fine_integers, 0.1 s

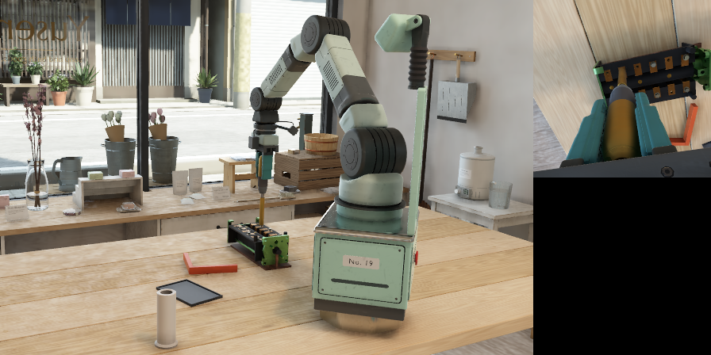R 358 -424 232, 0 0 -100, -64 77 0, 30. Camera -153 1513 623, 25 -95 -20, -97 -26 3
35808,-42414,23243,-10663,29540,8,2991

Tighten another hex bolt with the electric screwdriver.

35692,-42339,22843,-10663,29561,21,1993
